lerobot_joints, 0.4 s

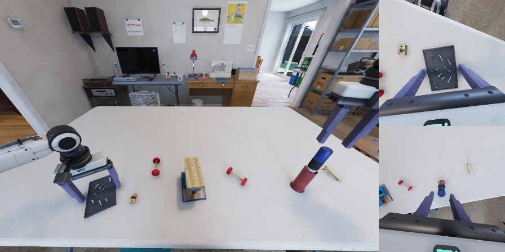R joints 141 60 -130 82 -68 99 36, 457 -441 246, 0 0 -100, -35 -94 0, 52. L joints 77 67 -84 106 84 -86 67, 433 342 16, 0 0 -100, -46 89 0, 112. Torso joints 261. Base. Camera 159 0 491, 84 0 -54, 0 -100 0
{"right_j1.pos": 140.9, "right_j2.pos": 59.5, "right_j3.pos": -130.2, "right_j4.pos": 81.7, "right_j5.pos": -67.8, "right_j6.pos": 99.0, "right_j7.pos": 35.8, "right_grip.pos": 40, "left_j1.pos": 77.4, "left_j2.pos": 66.5, "left_j3.pos": -83.9, "left_j4.pos": 106.1, "left_j5.pos": 83.7, "left_j6.pos": -86.1, "left_j7.pos": 66.8, "left_grip.pos": 87, "t1.pos": 261.4, "forward.pos": 0.0, "left.pos": 0.0, "turn_left.pos": 0.0}

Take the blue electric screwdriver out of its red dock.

{"right_j1.pos": 140.9, "right_j2.pos": 59.5, "right_j3.pos": -130.2, "right_j4.pos": 81.7, "right_j5.pos": -67.8, "right_j6.pos": 99.0, "right_j7.pos": 35.8, "right_grip.pos": 40, "left_j1.pos": 79.9, "left_j2.pos": 66.5, "left_j3.pos": -81.9, "left_j4.pos": 106.5, "left_j5.pos": 85.8, "left_j6.pos": -89.9, "left_j7.pos": 59.3, "left_grip.pos": 87, "t1.pos": 261.4, "forward.pos": -0.1, "left.pos": 0.0, "turn_left.pos": 0.0}
